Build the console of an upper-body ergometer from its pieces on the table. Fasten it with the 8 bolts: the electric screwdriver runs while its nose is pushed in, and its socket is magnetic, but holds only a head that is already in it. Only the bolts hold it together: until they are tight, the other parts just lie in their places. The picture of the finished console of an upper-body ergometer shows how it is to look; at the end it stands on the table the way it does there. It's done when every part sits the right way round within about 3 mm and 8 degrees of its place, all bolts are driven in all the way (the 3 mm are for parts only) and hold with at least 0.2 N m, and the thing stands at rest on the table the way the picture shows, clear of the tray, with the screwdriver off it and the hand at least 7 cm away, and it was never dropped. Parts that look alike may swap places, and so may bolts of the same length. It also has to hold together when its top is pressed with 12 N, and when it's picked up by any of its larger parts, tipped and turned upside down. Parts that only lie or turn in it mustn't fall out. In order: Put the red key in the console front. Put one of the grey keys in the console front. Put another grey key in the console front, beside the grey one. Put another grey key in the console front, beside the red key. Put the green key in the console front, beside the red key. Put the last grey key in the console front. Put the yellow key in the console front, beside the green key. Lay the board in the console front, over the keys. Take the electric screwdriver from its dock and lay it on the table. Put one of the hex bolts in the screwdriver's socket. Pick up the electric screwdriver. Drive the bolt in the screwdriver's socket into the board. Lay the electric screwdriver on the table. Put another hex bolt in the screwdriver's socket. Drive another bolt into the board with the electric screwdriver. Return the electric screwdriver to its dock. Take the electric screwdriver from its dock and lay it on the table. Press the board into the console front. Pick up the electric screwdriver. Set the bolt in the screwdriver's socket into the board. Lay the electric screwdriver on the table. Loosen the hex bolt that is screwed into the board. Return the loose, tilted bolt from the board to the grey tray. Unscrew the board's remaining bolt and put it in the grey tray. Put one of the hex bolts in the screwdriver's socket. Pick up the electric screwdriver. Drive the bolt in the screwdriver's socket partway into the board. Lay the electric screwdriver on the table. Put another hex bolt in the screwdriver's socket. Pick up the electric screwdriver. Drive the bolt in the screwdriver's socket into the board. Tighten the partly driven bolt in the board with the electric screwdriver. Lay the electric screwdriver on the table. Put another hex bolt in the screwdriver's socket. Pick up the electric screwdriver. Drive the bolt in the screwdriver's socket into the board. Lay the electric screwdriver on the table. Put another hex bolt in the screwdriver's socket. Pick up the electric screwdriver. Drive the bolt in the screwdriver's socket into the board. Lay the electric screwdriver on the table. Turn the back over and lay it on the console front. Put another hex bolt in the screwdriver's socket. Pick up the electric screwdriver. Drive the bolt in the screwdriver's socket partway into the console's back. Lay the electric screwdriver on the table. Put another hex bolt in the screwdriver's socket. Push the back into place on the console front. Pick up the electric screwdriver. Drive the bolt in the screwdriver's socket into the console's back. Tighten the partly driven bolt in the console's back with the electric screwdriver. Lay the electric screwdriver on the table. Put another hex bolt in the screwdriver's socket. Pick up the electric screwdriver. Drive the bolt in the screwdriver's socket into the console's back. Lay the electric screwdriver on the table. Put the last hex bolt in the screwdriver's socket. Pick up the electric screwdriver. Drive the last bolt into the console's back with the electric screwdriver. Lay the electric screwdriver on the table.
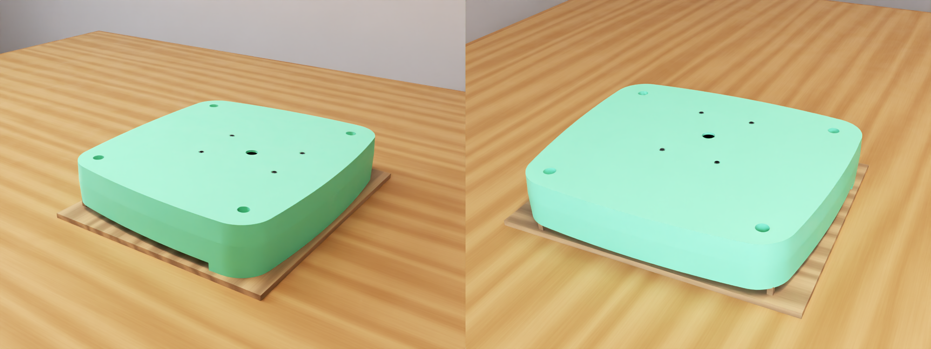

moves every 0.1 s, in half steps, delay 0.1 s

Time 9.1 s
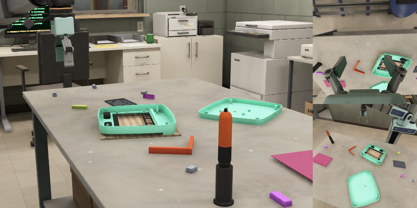C513 R432549570499600502458498591096e413496586

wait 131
R500498500
R500488500
R500470500
R500452500
R500438500e500436500
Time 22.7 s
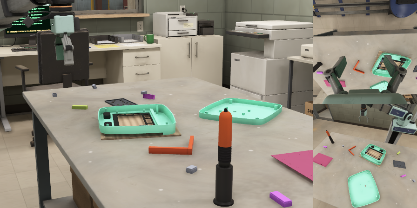C513 R432547570499600502458498591096e413495586

R500428500e500424500
R500426500e498420501
R500432500e498424501
R500442500e498434501
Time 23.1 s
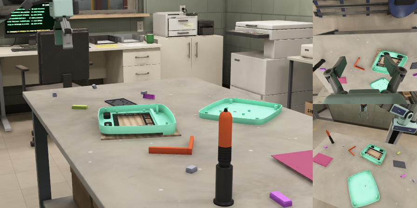C513 R432535570499600502458498591096e414484586

R500458500e498448501
R500476500e498466501
hold
hold
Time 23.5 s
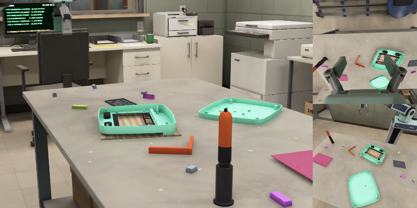C513 R432527570499600502458498591096e414475586

hold
hold
hold
hold
hold
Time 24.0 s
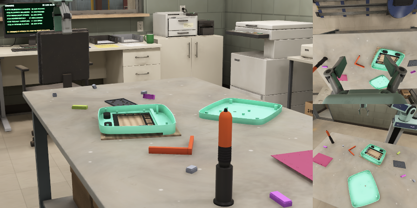C513 R432527570499600502458498591096e413475586

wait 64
R501502504500502500500
R505508517502506499500
R511518539504514499500
R520530567507526497500
R529538592509534496497
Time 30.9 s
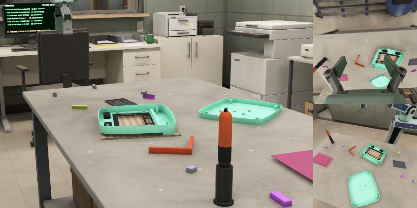C513 R433528573500600503461497592096e414476588

R533546607511540496500
R536548615511542496496
R534550615513544495500
R534548615514544497500
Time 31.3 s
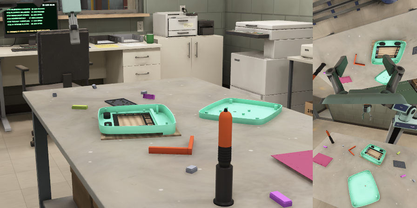C513 R438535590503600509482492598092e416482601

R532548616516544496500
R532546616516544498500
R533548618516544498503
R535552617517544500497
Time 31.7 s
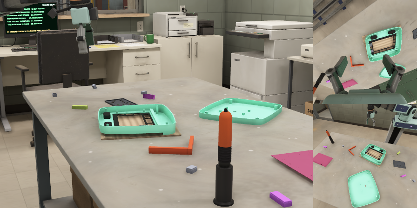C513 R443543608507599515505485599092e418490615

R535552617517544500500
R534552615517544500492
R534550614518544502500
R532548614519544503500
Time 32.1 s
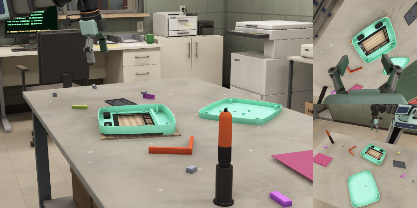C513 R448552629511597522531476592087e420499629

R532546616519542503500
R532548621519542503500
R534548620519542503497
R534550620519542505496
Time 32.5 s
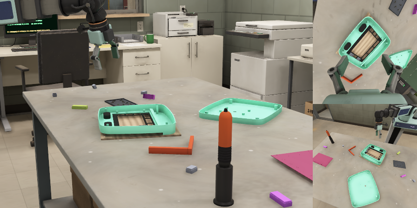C513 R454561652516594529557467576088e422507643

R531550619519542505500
R531550619520542507500
R531550619522540506500
R536552619523540508500
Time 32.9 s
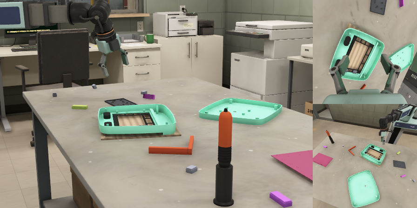C513 R459569671519592534573463558084e425515657

R536552619523540508503
R538550618523540508497
R537550617523540510500
R539550616523538510493
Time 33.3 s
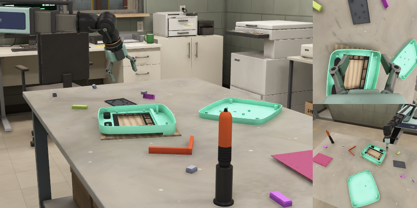C513 R466578695524588541588462530086e428524671

R539550616524538512500
R537548617524538512500
R534546615524538512500
R534546615524538512500
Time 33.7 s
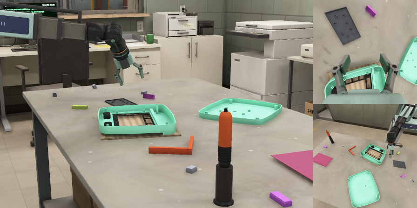C513 R472587715528584547594467504079e433533685

R534548615525536514503
R533550618525536516497
R533548618525534516500
R532546616525534516493
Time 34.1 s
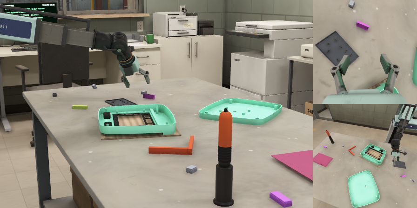C513 R478595736531579552595477478081e437543700

R534544614525534516500
R531542608524530517500
R525534587520524512500
R519524559514516509500
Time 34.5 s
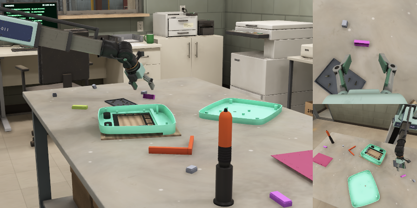C513 R484602756534575557590491457074e442552715

R510514531508510505500
hold
hold
hold
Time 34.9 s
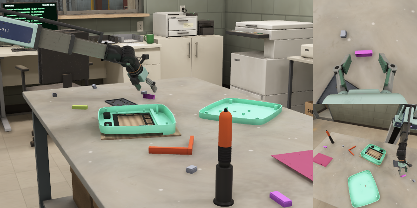C513 R487605764536573559586499450074e444556721

hold
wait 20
R501502502
R503512507
R503524514499500498500
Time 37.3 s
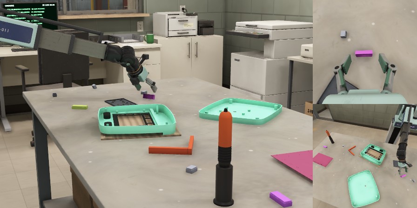C513 R486605764536573559586498450074e444556721

R505534517
R502538516
R500536511
R500530506498500501460
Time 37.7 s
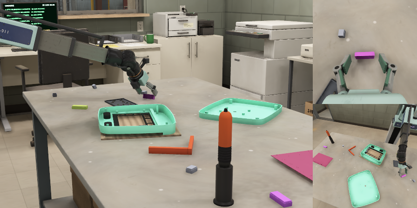C513 R487611767536572559586498450074e445560723

R499518503500500500460
R500510500500500500460
R498506501500500500460
R500506500499500503490
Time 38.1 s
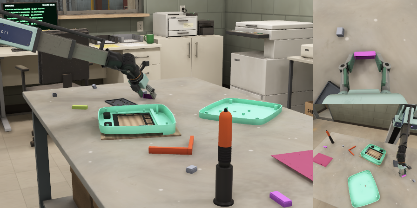C513 R487614767537572559586497450057e445564724

R500506500499500503490
R500506500499500503490
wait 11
R499506503493500505500
R500502504478500515500
R501500504462500523500
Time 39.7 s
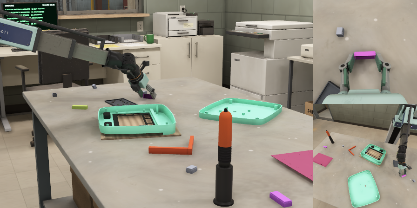C513 R487613767536574557586497450056e445563724

R501500502453500529500
R501500502450500530500
R500500500450500532500
R500502500448500533500
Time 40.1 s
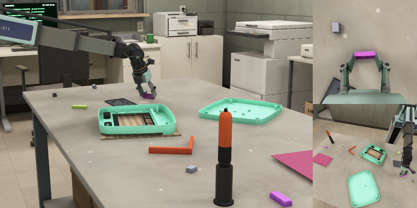C513 R487613768523591535587497450057e452555735

R500502500448500533500
R500504500448502531500
R499506498448502533500
R499508498448502533500
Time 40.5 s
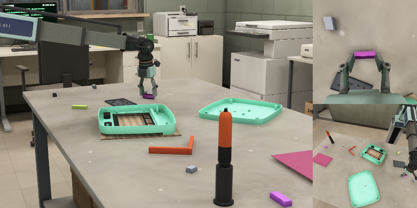C513 R488613768506600506588498452056e463550751

R501512497448502533500
R500514500448502531500
R500516500448502533500
R500516500453502529500
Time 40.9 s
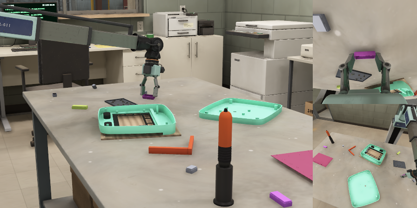C513 R488614768491598480588499452057e474552768

R499514496469502521500
hold
hold
hold
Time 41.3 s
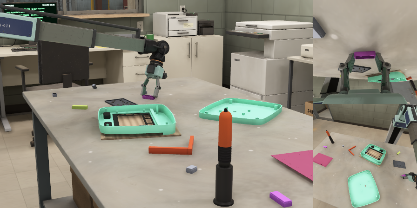C513 R488615769479589461588499452057e481557779

hold
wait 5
R498512494501502502515
R498512494501502502514
hold
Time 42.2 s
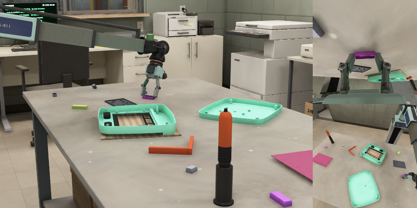C513 R488615768479589460588500452060e481557779

R499502498
R500492500
R500480500500498500500
R500466500500494500494
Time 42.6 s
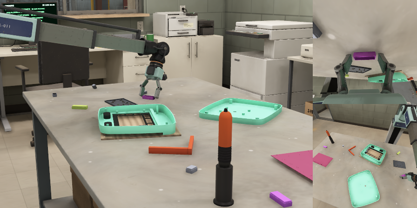C513 R487616768478589461587500451071e481558778

R503464497500480500500
R508472493500464500492
R513484489500448500500
R516490487498438501493
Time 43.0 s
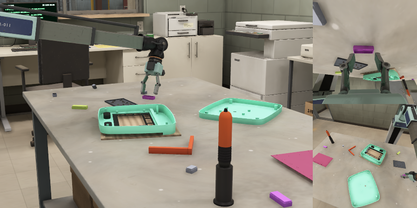C513 R488610767484589458593500464056e479553778

R516492485498432501500
R516494487498430501493
R516496485500428500500
R516496485500428500492
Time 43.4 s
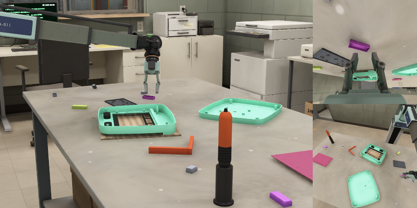C513 R491609764501589455600500503039e473552778

R516496487498428501500
R516496487497428499494
R517496489497430499500
R515496488500430500492
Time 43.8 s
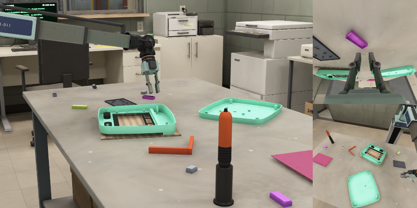C513 R494608761518589458592500540021e464551774

R515496488500430500500
R515500488500430500500
R513506490500440500496
R510516494500452500500
